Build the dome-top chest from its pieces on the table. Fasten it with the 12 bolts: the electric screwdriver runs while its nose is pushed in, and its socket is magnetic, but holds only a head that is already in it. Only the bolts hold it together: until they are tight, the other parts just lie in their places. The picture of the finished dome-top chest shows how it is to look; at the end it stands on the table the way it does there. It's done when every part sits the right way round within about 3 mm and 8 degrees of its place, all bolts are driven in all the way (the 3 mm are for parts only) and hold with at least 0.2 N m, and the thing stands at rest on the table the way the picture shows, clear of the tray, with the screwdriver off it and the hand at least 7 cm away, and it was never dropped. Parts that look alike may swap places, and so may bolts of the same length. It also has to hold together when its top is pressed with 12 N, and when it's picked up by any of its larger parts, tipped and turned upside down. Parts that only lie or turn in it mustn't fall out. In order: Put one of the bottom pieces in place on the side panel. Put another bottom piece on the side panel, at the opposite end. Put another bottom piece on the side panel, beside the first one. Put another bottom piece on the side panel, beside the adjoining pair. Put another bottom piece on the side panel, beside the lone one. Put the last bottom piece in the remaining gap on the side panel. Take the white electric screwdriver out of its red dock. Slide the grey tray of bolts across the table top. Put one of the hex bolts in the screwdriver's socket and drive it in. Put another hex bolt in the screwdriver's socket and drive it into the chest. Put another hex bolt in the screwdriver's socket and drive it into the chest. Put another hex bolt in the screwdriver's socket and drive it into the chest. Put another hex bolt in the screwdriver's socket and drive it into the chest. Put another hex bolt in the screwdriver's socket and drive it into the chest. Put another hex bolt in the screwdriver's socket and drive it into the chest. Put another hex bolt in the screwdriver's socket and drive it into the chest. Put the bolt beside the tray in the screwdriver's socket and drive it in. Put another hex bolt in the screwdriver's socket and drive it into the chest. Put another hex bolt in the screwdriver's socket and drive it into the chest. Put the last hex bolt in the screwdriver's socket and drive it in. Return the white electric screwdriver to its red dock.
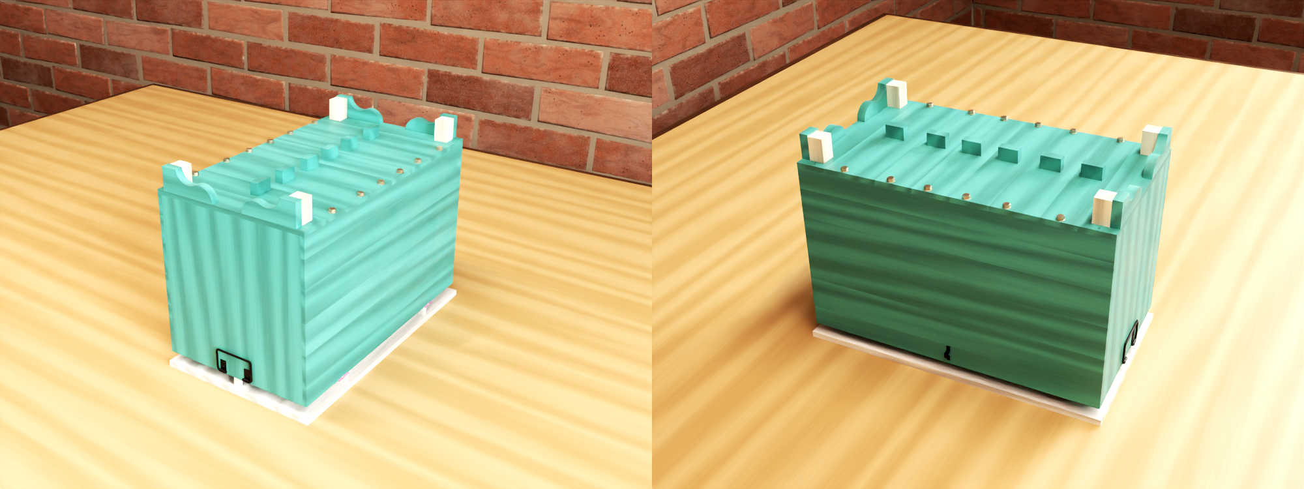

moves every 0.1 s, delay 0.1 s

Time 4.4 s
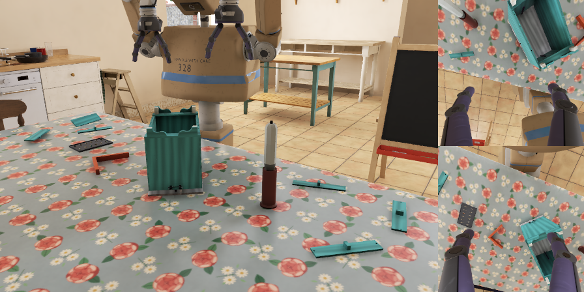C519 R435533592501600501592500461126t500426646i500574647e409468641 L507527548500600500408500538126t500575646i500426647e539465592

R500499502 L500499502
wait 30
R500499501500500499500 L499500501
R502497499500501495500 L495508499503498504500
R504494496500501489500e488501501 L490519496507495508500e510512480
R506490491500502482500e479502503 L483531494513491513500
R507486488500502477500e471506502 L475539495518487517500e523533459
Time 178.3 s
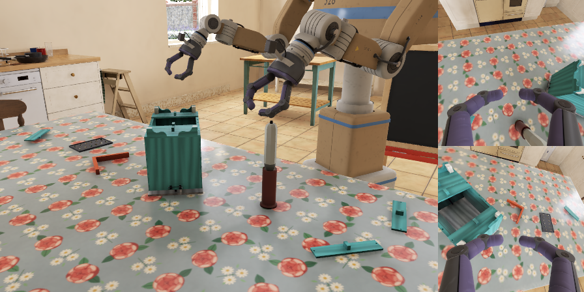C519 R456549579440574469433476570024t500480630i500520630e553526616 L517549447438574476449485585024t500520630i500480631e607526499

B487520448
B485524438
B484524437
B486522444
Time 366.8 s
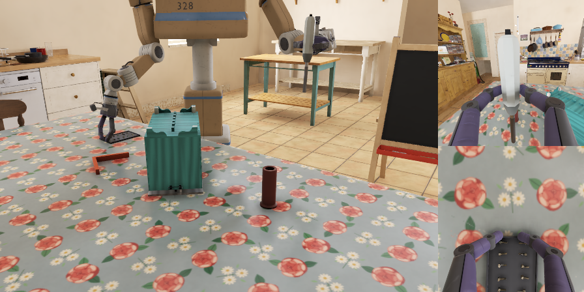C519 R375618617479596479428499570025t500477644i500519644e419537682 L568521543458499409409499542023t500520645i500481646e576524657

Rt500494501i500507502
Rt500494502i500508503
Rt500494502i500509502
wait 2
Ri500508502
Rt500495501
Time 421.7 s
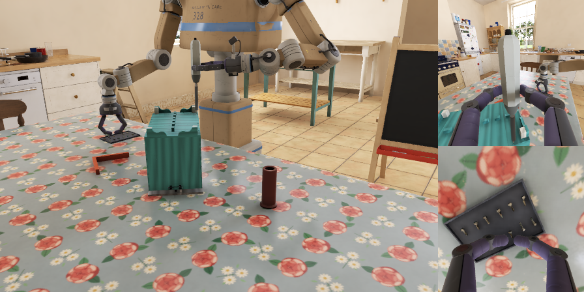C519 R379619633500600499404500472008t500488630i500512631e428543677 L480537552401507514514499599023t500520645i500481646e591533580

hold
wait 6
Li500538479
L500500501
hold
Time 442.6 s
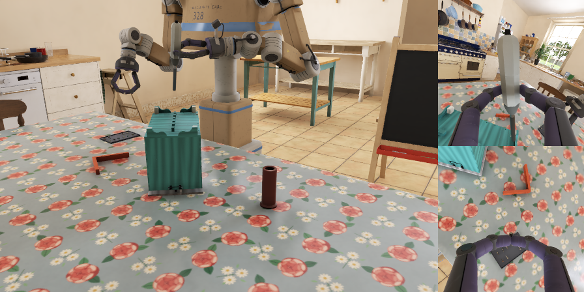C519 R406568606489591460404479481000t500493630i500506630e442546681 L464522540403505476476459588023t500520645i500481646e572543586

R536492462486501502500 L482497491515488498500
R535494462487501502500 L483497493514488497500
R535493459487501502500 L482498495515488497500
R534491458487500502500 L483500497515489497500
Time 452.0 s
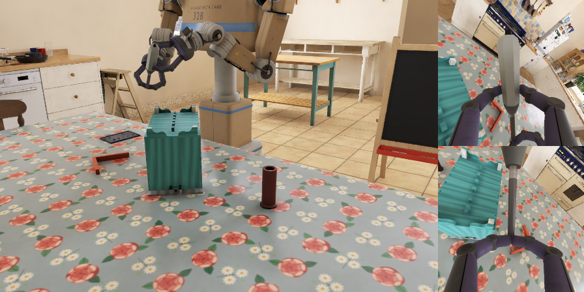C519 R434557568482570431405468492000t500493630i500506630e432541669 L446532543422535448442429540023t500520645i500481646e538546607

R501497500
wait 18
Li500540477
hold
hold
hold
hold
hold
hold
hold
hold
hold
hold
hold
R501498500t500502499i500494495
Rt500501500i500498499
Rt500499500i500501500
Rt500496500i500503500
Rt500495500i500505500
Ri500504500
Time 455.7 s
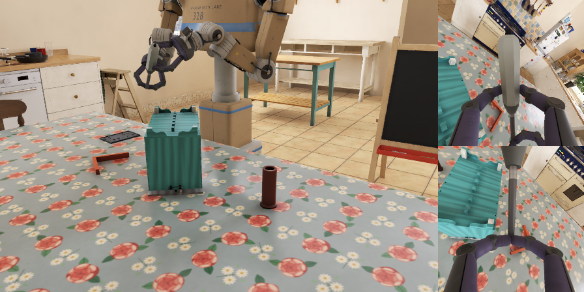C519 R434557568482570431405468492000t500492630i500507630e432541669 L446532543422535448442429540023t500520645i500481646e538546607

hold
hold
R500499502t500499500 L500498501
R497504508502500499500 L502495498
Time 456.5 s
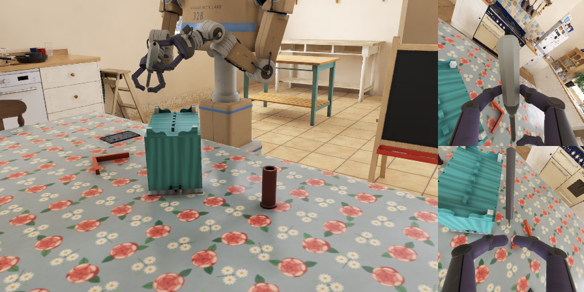C519 R430563575484575436405471490007t500487630i500511630e436544675 L446530541421534448442432544023t500520645i500481646e539547605

R478528539512501497500 L499497506486506497500
R477528538512500497500 L498498506486506497500
R478527536511501497500 L498499506486506498500
R479528536511501497500 L498499507486505498500
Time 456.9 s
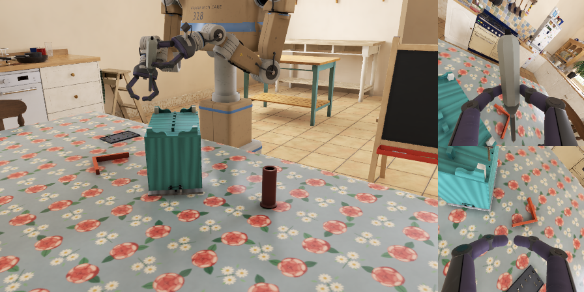C519 R421575591488585449403478486008t500487630i500512630e444547682 L445530542419528449443444560023t500520645i500481646e544547603

R478528537511501498500 L498499508486505497500
R479528536512500497500 L498498508486505497500
R478528535512501497500 L498499508486505497500
R478529535512501497500 L498500507486504498500
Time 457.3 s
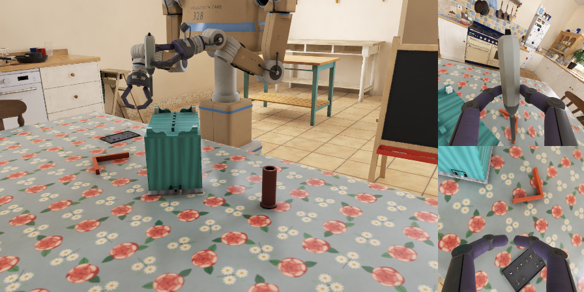C519 R413585604490592461403483484008t500487630i500512630e448547685 L444530545417522449445458572023t500520645i500481646e546548603

R478530536511501498500 L498499507486504498500
R479529535511500498500 L499499508486504497500e509500494
R479530535512500497500 L499500508485504497500
R480532534513501497500 L499500507485504498500
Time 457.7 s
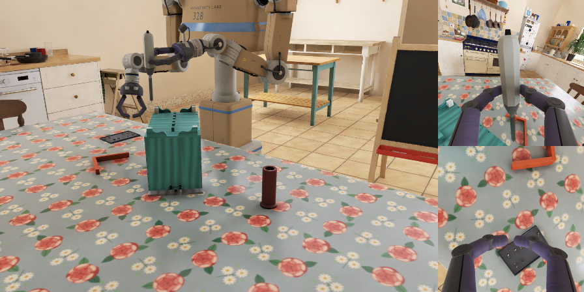C519 R404598618494597476402490483008t500487630i500512630e447548686 L443530547414516451448476582023t500520645i500481646e550548602

R483535533513501497500 L499501506486503498500
R486534527512501498500 L499502505488503498500
R489530520510500498500 L500504503490502498500
R494523510506500499500 L501507501
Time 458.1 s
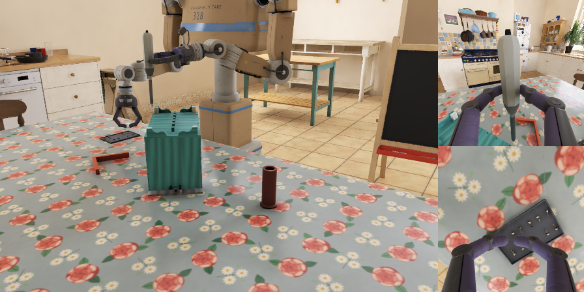C519 R395614632499600496402498483008t500487630i500512630e439547685 L442532549413509452452496588023t500520645i500481646e554548601

R498517504 L501508501498500500500
R501508501 L501505501
R501502500500500500500
R501499500
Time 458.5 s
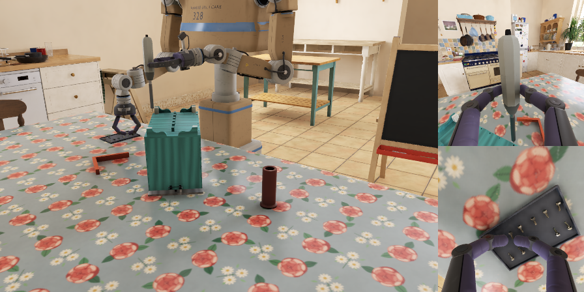C519 R394620634500600499402500483008t500487630i500512630e437547684 L442534549412508452452499588023t500520645i500481646e555548601

L501499501
hold
hold
hold
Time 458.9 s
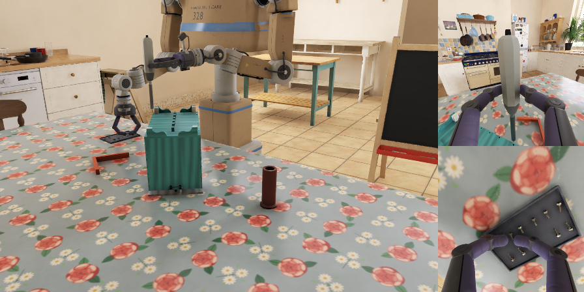C519 R394620634500600499402500483008t500487630i500512630e437547684 L442535550412508452452499588023t500520645i500481646e555548601

hold
hold
hold
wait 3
L502500500
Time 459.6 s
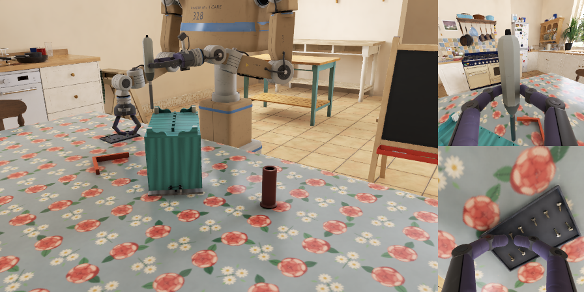C519 R394620634500600499402500483008t500487630i500512630e437547684 L442535550412508452452499588023t500520645i500481646e555548601

L502503500
L501505500
L501505500
L501503501
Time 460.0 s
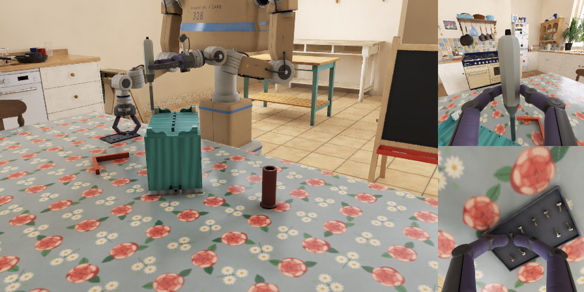C519 R394620634500600499402500483008t500487630i500512630e437547684 L443537549412508452452499588023t500520645i500481646e555548601

hold
hold
hold
hold
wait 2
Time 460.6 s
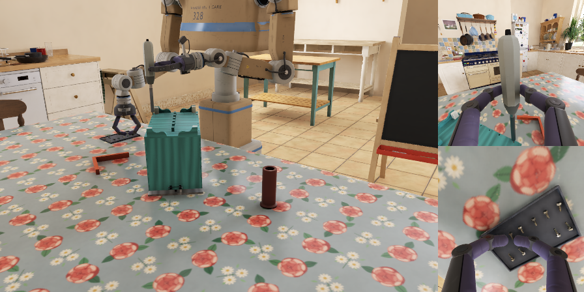C519 R394620634500600499402500483008t500487630i500512630e437547684 L443538549412508452452499588023t500520645i500481646e555548602

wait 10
L501499501
hold
L501500501
Li500539477
L501500500
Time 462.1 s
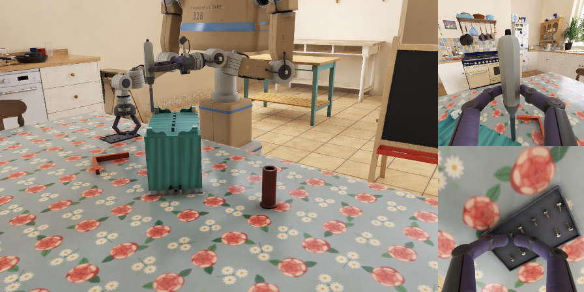C519 R394620634500600499402500483008t500487630i500512630e437547684 L443538549412508452452499588023t500520645i500481646e556548602

hold
hold
L501499501
hold
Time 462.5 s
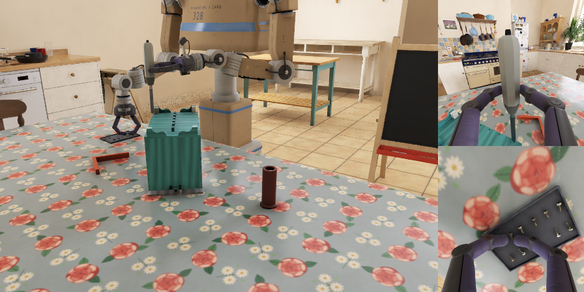C519 R394620634500600499402500483008t500487630i500512630e437547684 L443538549412508452452499588023t500520645i500481646e556548602

hold
L501499501
hold
hold
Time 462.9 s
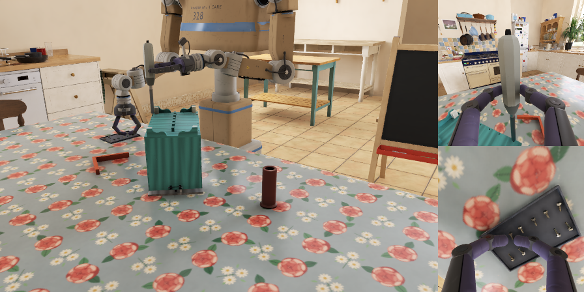C519 R394620634500600499402500483008t500487630i500512630e437547684 L443539549412508452452499588023t500520645i500481646e556548602

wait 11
L501500501
L501502501
L501504501
L501504501
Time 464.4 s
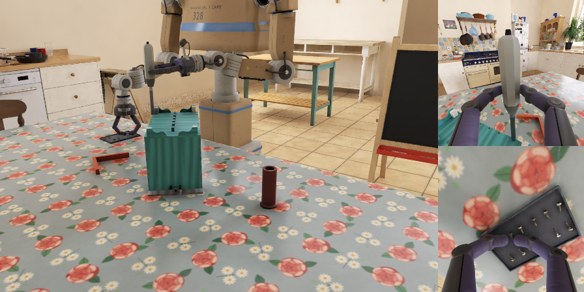C519 R394620634500600499402500483008t500487630i500512630e437547684 L443540549412508452452499588023t500520645i500481646e556548602

L501506501
L501506501
hold
L501504500i500539478
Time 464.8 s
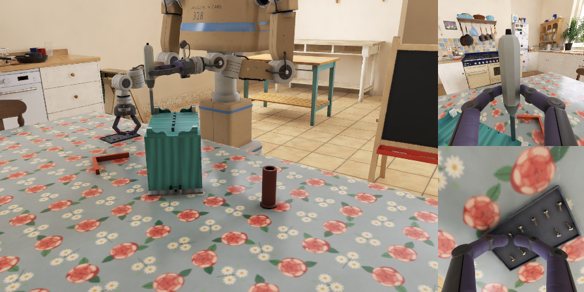C519 R394620634500600499402500483008t500487630i500512630e437547684 L442541549412507452452499588023t500520645i500481646e556548602

hold
hold
hold
hold
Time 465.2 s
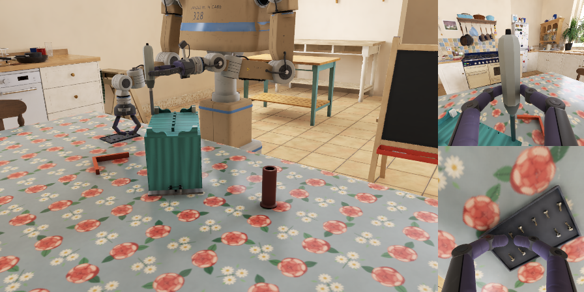C519 R394620634500600499402500483008t500487630i500512630e437547684 L442541549412507452452499588023t500520645i500481646e556548602

hold
Lt500474488e497501510
L502504501
hold
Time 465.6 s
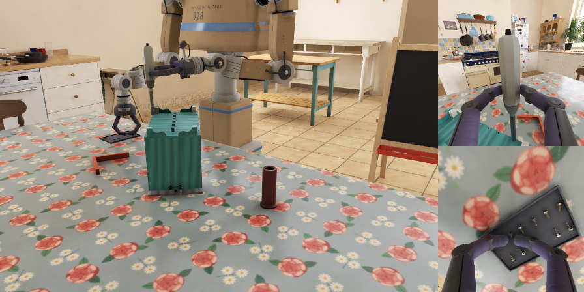C519 R394620634500600499402500483008t500487630i500512630e437547684 L442541549412507452452499588023t500520645i500481646e555548603

hold
L501504500
hold
hold
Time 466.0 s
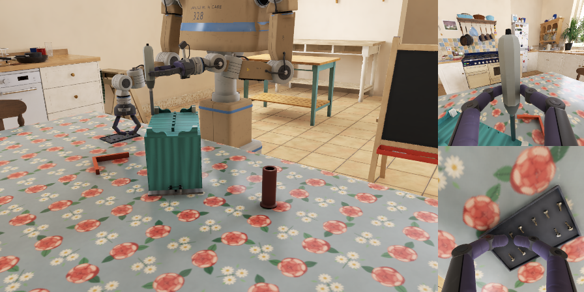C519 R394620634500600499402500483008t500487630i500512630e437547684 L442541549412507452452499588023t500520645i500481646e555548604

L502504501
hold
hold
hold
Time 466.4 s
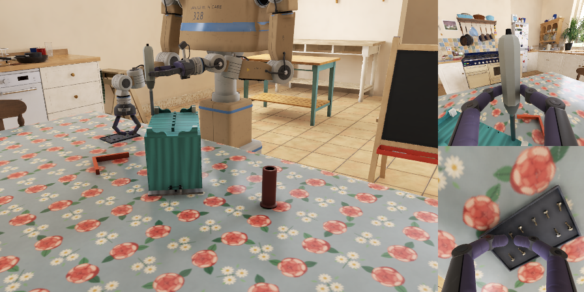C519 R394620634500600499402500483008t500487630i500512630e437547684 L442541549412507452452499588023t500520645i500481646e555548605

L501504500
hold
hold
L502504500
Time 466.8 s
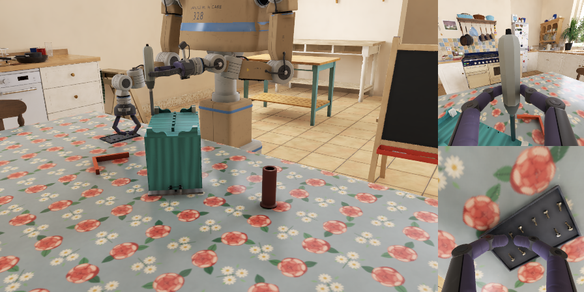C519 R394620634500600499402500483008t500487630i500512630e437547684 L442542549412507452452499588023t500520645i500481646e555548604

hold
hold
L502504501
hold
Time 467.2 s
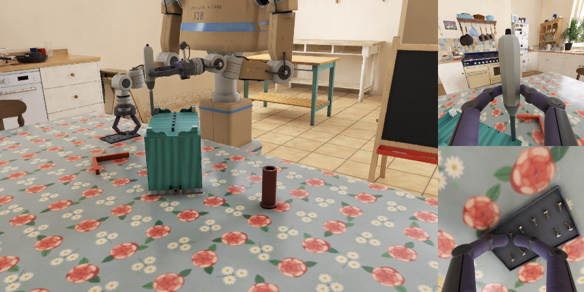C519 R394620634500600499402500483008t500487630i500512630e437547684 L442542549412507452452499588023t500520645i500481646e555548604

hold
L501504500
hold
hold
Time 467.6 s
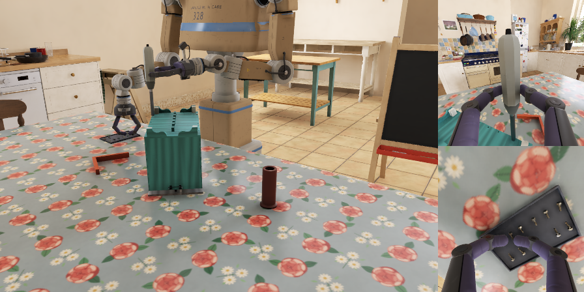C519 R394620634500600499402500483008t500487630i500512630e437547684 L442542549412507452452499588023t500520645i500481646e555548605

hold
L502504501
hold
hold
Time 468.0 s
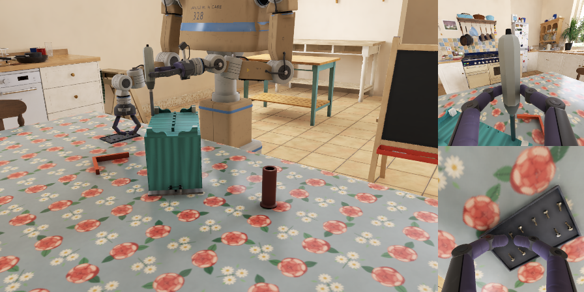C519 R394620634500600499402500483008t500487630i500512630e437547684 L442542549412507452452499588023t500520645i500481646e555548605

hold
L501504500
hold
hold
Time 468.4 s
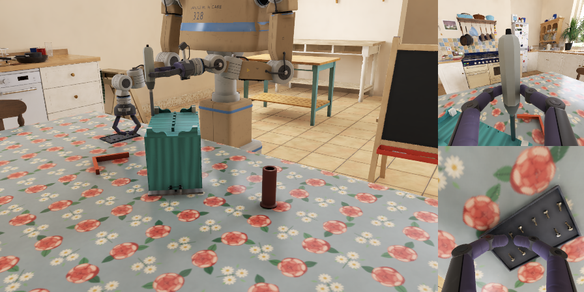C519 R394620634500600499402500483008t500487630i500512630e437547684 L442542549412507452452499588023t500520645i500481646e555548605

L502504500
R501500500
R501502500
R501503499 L501504501t500472487i500536481
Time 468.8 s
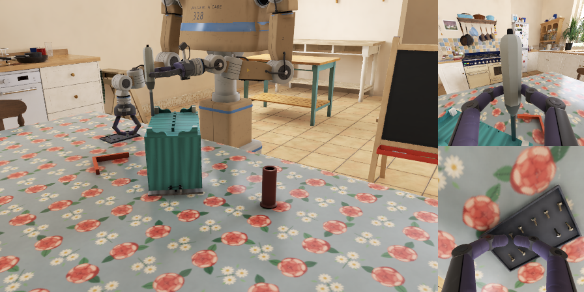C519 R394621634500600499402500483008t500487630i500512630e437547683 L443542549413507452451499587023t500524647i500485643e555548605

R501504500 Lt500469485i500531485
R501504500 Li500534482
R501503500 L502504501i500536481
Rt500500501 Lt500473487i500537479
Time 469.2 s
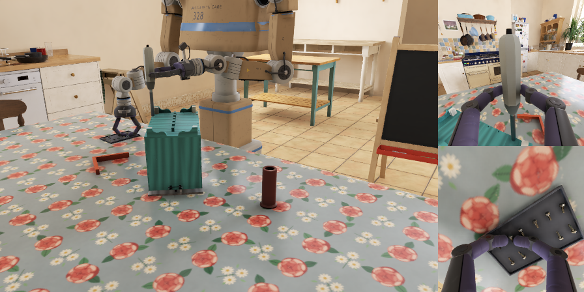C519 R394622634500600499402500483007t500488629i500511629e437546683 L442542549413507452452499588023t500521645i500481645e555548605

R501501501i500501502 L501505500
R501500501i500501501
Rt500501500i500498500
Rt500503499i500494498
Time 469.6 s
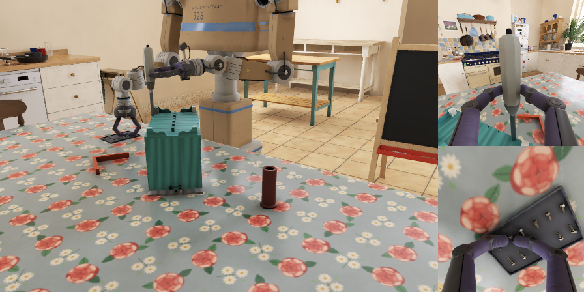C519 R394622634500600499402500483007t500488629i500511630e437546683 L442542549412507452452499588023t500521645i500481646e555548604

Rt500504498i500493497
Ri500494497 Li500537480
Rt500503499i500496498
Rt500503500
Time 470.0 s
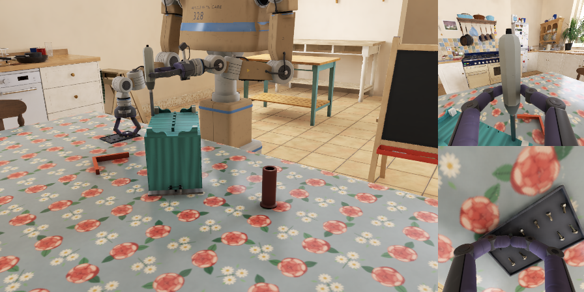C519 R395623634500600499402500483000t500491627i500506628e437546683 L442542549412507452452499588023t500521645i500481646e555548604

Ri500496499
hold
Rt500503499i500495498
hold
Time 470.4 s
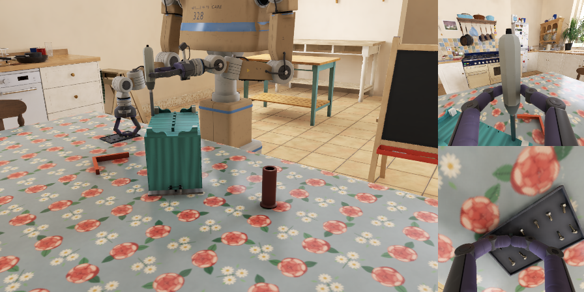C519 R395622634500600499402500483000t500492628i500506628e437546683 L442542549412507452452499588023t500521645i500481646e555548604

Rt500504499
hold
hold
Ri500494497
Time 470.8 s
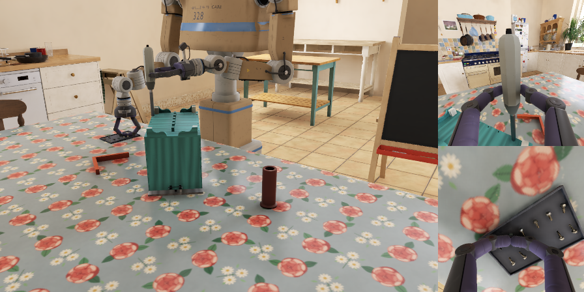C519 R395622634500600499402500483000t500492629i500507629e437546683 L442542549412507452452499588023t500521645i500481646e555548604

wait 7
R500499500t500502499i500497498
R501496500t500501500i500499500
R501493500t500498500i500502500
R501492501t500496500i500504500
R501493501i500504500
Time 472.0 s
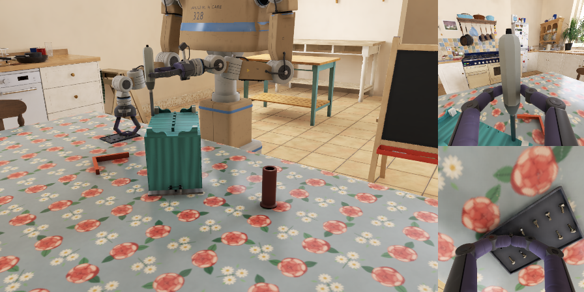C519 R395621633500600499402500483000t500492629i500507629e437547683 L442542549412507452452499588023t500521645i500481646e555548604

Rt500497501i500504501
R500497500t500498501i500503501
Rt500498501
Ri500502501
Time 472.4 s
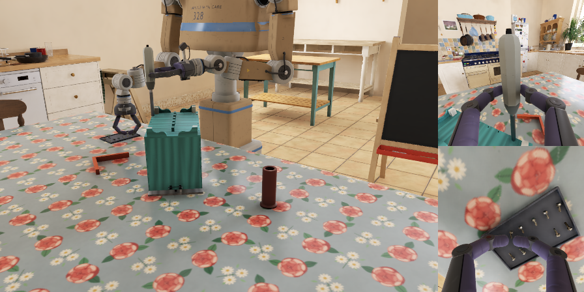C519 R395620634500600499402500483007t500488629i500511629e437547684 L442542549412507452452499588023t500521645i500481646e555548604

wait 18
Lt500472487
hold
hold
hold
hold
